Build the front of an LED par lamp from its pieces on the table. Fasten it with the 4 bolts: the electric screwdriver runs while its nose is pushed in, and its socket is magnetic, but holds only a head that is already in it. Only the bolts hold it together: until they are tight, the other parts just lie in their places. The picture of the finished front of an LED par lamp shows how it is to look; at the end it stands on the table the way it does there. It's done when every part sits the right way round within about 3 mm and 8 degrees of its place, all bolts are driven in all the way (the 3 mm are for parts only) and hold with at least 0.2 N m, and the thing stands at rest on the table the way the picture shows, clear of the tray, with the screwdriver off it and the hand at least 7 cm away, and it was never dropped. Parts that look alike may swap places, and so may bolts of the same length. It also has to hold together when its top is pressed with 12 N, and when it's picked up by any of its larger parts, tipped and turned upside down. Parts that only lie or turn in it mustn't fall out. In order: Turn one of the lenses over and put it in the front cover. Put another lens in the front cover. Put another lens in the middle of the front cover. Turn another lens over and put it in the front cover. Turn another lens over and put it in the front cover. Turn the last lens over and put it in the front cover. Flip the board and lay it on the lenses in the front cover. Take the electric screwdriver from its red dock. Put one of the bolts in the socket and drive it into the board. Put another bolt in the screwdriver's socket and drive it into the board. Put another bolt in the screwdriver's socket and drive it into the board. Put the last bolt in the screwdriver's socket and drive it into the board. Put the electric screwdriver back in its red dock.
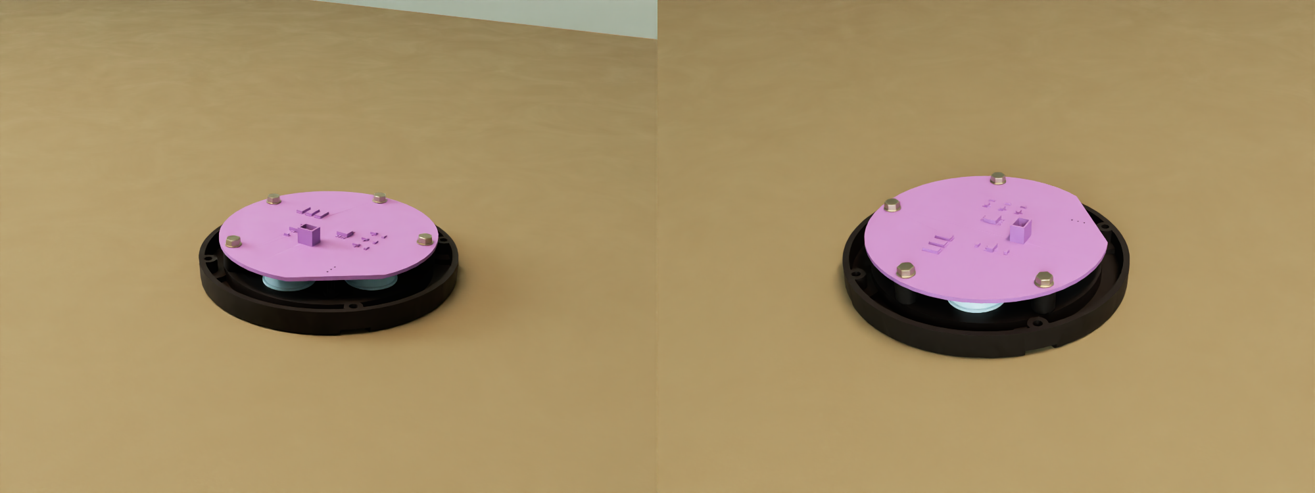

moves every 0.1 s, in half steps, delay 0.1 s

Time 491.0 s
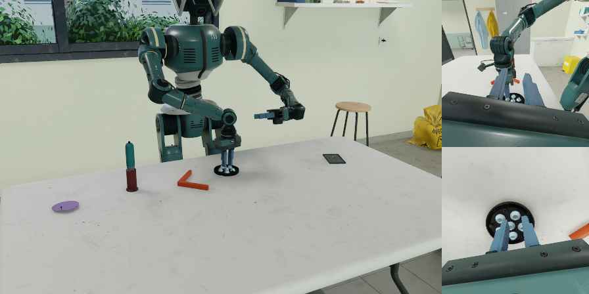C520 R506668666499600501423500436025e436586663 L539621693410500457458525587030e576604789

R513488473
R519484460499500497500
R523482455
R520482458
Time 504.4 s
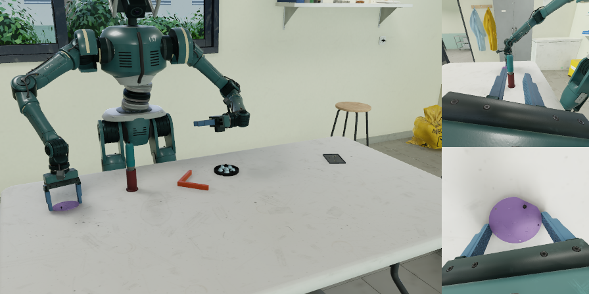C520 R358677586508599490418501442093e312580636 L473620661410500457458525587030e510605757

hold
hold
hold
hold
R500502500
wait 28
R500500500
R500494500
R498484499 L500500500500500500540
R501458498501500498500 L498494499502500501540
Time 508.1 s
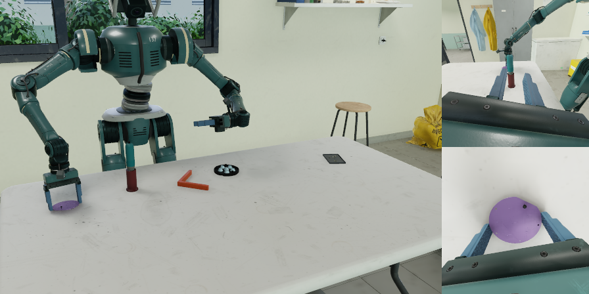C520 R358676586508599490418501442093e312580636 L473620661410500457458525587030e510605757

R508434502501498496500 L496490499506500502540
R519422513503494490500 L490482497515500507540
R530420524507490485500 L484476493525500513540
R545420536512486477500 L477474488536500518540
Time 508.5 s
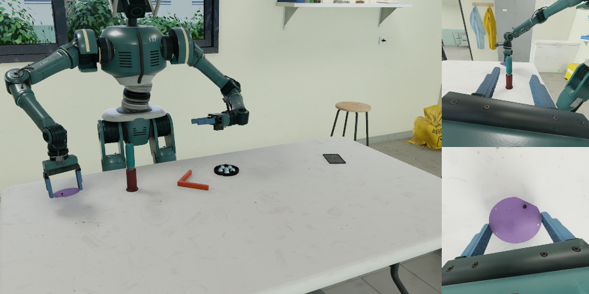C520 R361662587513599492420505440093e307574637 L472618661410500457458517589061e511604758

R558420548515482467500 L471476484548500522540
R566422555516478463500 L470476484553500526533
R568424556514478463500 L468476483553500526500
R571426555515478461500 L468476483553500526500
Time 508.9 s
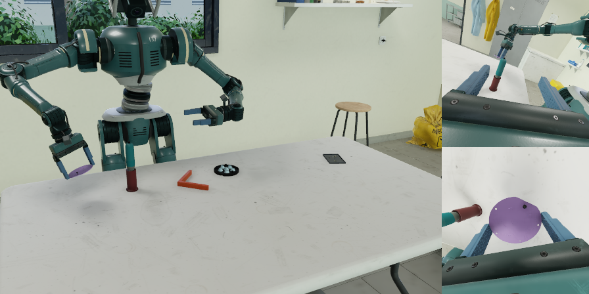C520 R373645598536593505433529431093e301569640 L465612658410500457458478588097e513601756

R571426555514478458500 L465476484555500526500
R569426552512480458500 L465476484555500526500
R569428552509482459500 L466478482555500524500
R569430552507482458500 L466478482555500524500
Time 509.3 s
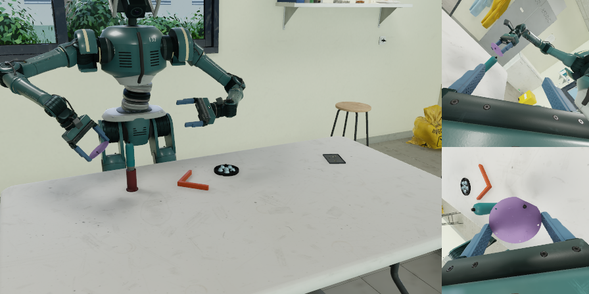C520 R388629609560578520457552426093e298567642 L457607655409500458467438571108e515599752

R571432555508484456500e502504501 L463478484553500526500
R567434553508484456500 L465478486553500526500
R565434553506486456500 L465478486555500526500
R562434554506488456500 L465478484555500526500
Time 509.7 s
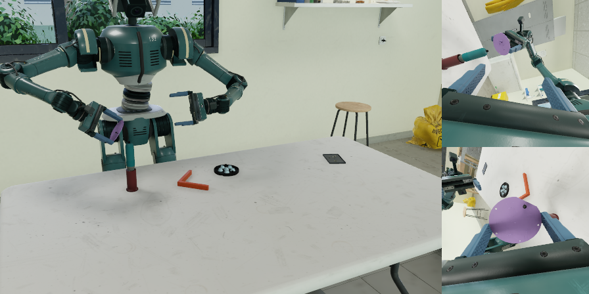C520 R403614621578554532485565425093e298569643 L449602651409500458482410539108e517596747

R562432554504490455500 L465476484555500526500
R562436554502490454500 L465476484553500526500
R562440554502492454500 L467476485553500526500
R556448548504494457500 L471480486549500522500
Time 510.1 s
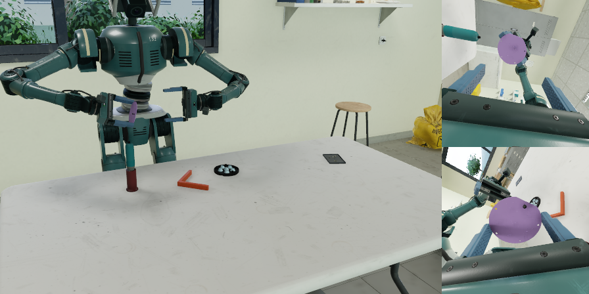C520 R417600633589525539514567427093e301575643 L441597648409499458501400499108e519593741

R550456541504494463500 L477484488542500518500
R537478529502496473500 L482486490531500514500
R522498518502498482500 L488490492520500511500
R510506508 L493494496511500506500
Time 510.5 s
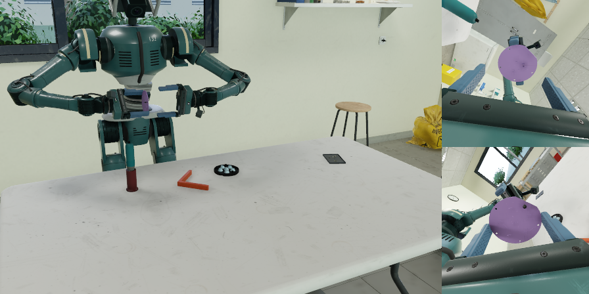C520 R427592640590502543532563429093e306585643 L437593646409500458514405471108e520590735

hold
hold
hold
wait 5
L494502498
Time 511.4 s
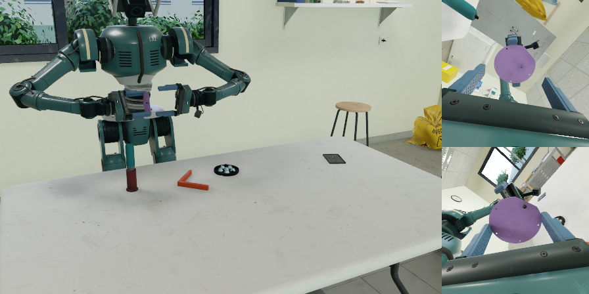C520 R427593641590500543534562429093e308587644 L436592645409500458515406468108e520589734

L487502494
L475500487
L465500484
L465500484
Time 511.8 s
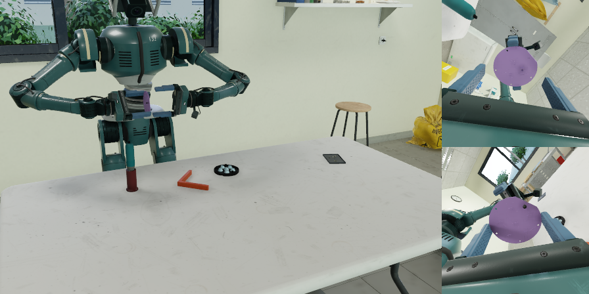C520 R427593641590500543534562429093e308587644 L432593643409500458515406469108e519590732

L471502486
L478500489
L485500493
hold
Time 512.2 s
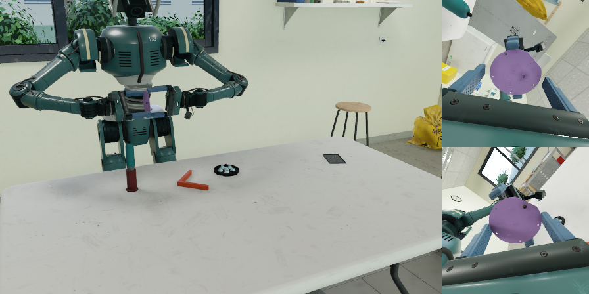C520 R427593641590500543534562429093e308587644 L426593641409500458515406469108e517591727

L498500499
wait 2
Re502514507
hold
L500500500500500500480
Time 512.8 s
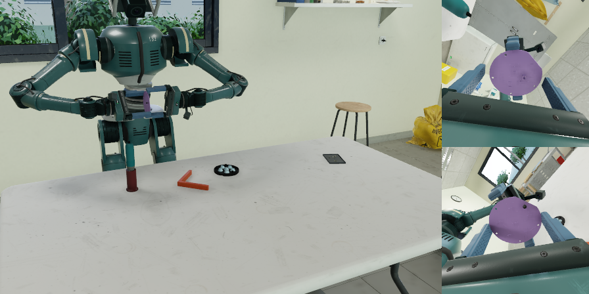C520 R427593641590500543534562429093e308588644 L426593640409500458515406468108e517592726

hold
hold
hold
hold
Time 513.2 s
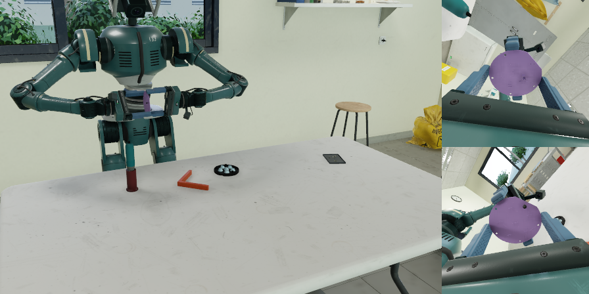C520 R427593641590500543534562429093e308589645 L426593640409500458515406469093e517592726

hold
hold
hold
R500500500
hold
hold
hold
R500500500500500500515
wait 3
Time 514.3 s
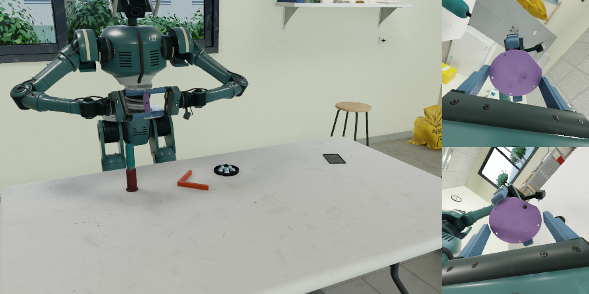C520 R427593641590500543534562429104e308589645 L426593641409500458515406468093e517592726

R498500499
R494500498 L504500501
R487502494 L510504503
R478502489497500501500 L518510510500502494500
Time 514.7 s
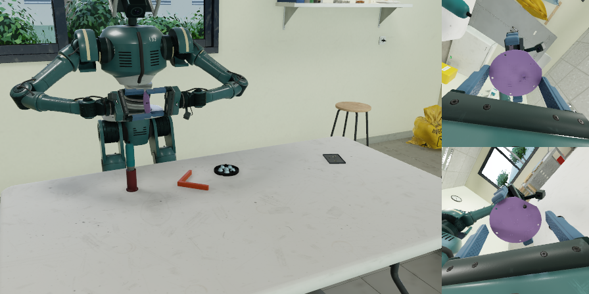C520 R427593641590500543534562429108e308589645 L426593641409500458515406468093e517592726

R473502487493498502462 L530522518501502485500
R473506487485498506500 L546538528500502475500
R477514486473496510500 L560554536501504465500
R487520489460494514500 L569564541502506456500
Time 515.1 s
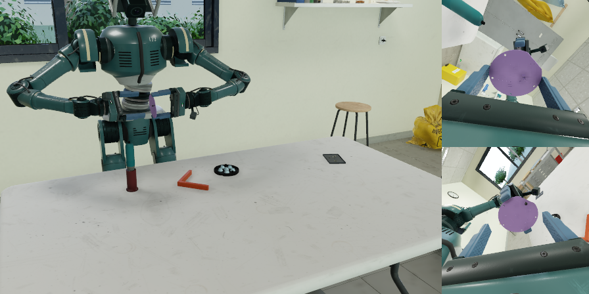C520 R421594638590504543533559426093e304586646 L433598644409509459504405468093e521587731

R492526487450492517500 L574572543502506450500
R493528489447488521500 L576574544502508450500
R494528487447486521500 L578574544502510450500
R494528487447484521500 L577572546504510449500
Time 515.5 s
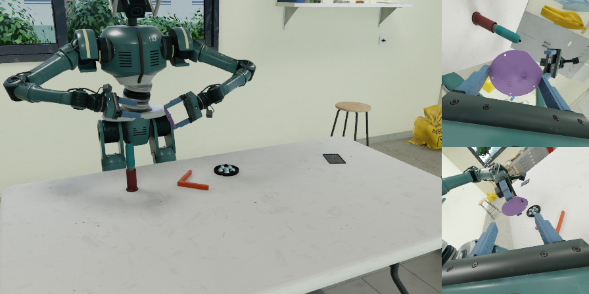C520 R419599636585530543532535412070e304580642 L448613653416540463471410469093e527576739

R493528489449480521500 L575570548505512451500
R493526489450478524500 L575570548507514452500
R492526487452476524500 L576572546507516452500
R492526487454474525500 L578572544507516452500
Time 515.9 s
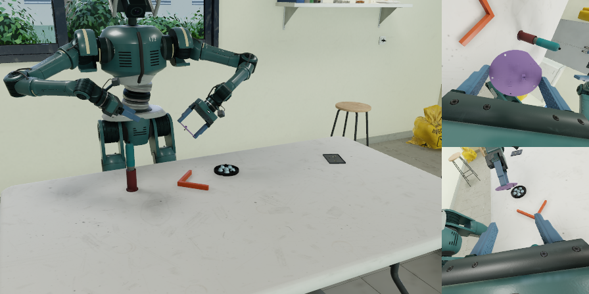C520 R417606633572559537542505409070e307575638 L465628664434569472437428470093e529569745

R492526487456470526500 L581570543507518452500
R491524489460468527500 L581568541510518455500e503490499
R489524488462466527500 L581568543512518456500
R487524487463464530500 L580566545513520454500
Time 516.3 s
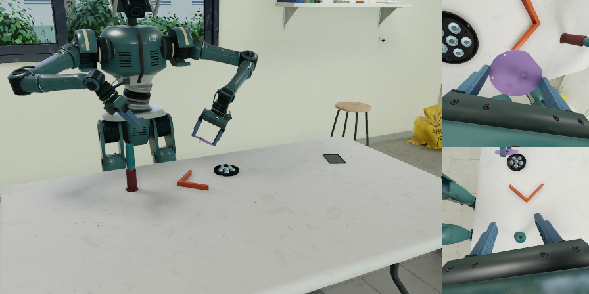C520 R415611630551581527562487422070e315572632 L482643673459590483413456477093e530566747

R488522486465462531500e549480474 L575562548514520456500
R488520486469460532500 L570558544515518461500
R488520486473462531500 L562550537511516468500
R487522487475462532500 L544536525507512477500
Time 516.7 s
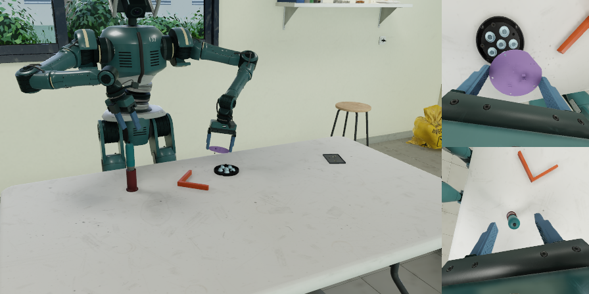C520 R412616627525596515584486447070e325569627 L499657683488599497402488488093e530567745

R489522488478466529500 L525520514504506487500
R493522489485476520500 L509508505502502494500
R496522494489484513500
R497518497496492507500
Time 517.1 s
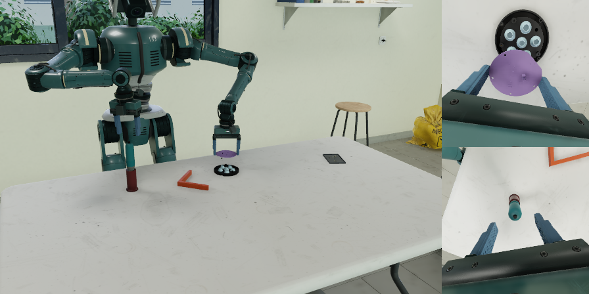C520 R410620624503600503596498471070e334567624 L505662686500600501400500493093e529569745

R500512500
R500506500500500500500
hold
hold
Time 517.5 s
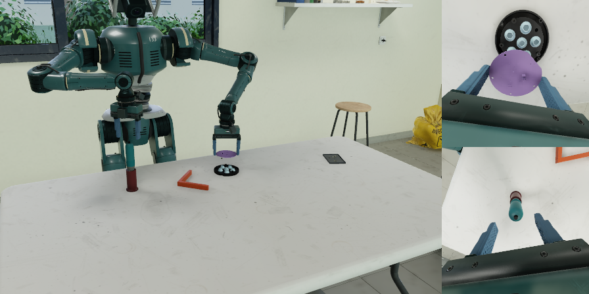C520 R410623623499600500597501474070e336568623 L505662686500600501400500493093e529569745

hold
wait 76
L500504494
L501508484
L501512471
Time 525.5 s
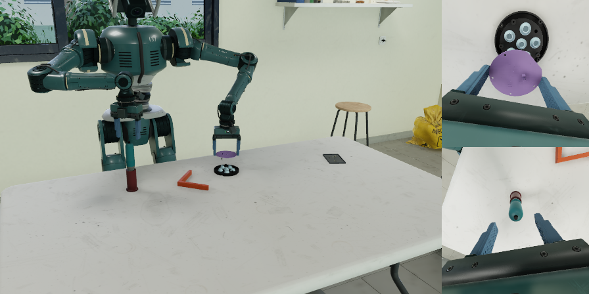C520 R410623624499600500597501474070e335568623 L505663685500600501400500493093e529569744

L500516462
L501522458501500498500
L502526461
L502526469
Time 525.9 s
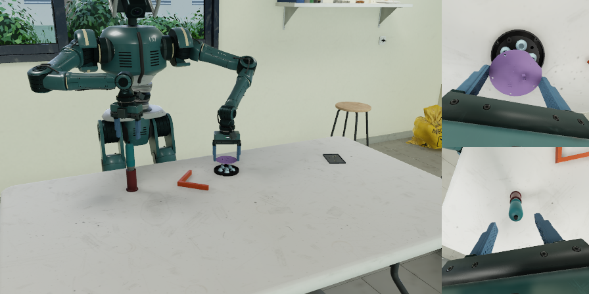C520 R410623623499600500597501474070e335568623 L505666678500600501400500493093e528572737

L502526480
L501522492
L499518497
L500512500
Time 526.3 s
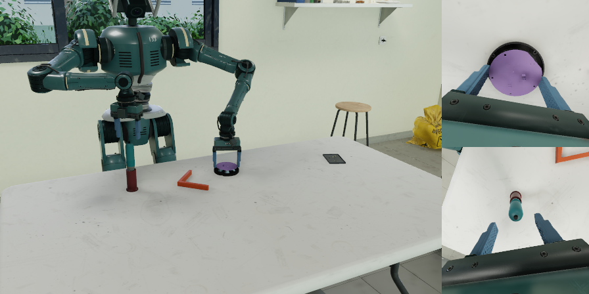C520 R410623623499600500597501474070e335568623 L506672673500600501400500493093e526576732

L500508500
L500504500
L500502500
hold
hold
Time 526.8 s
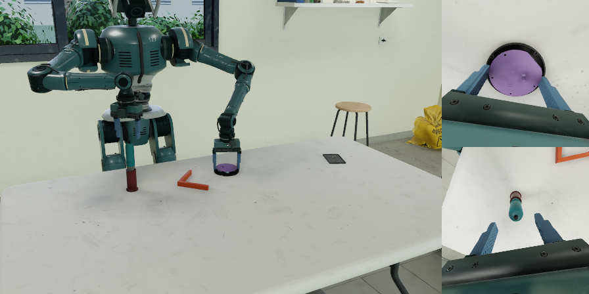C520 R410623624499600500597501474070e335568623 L506674673501600501400501493093e526577731

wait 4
L500502500500500500514
L500502500500500500511
hold
hold
hold
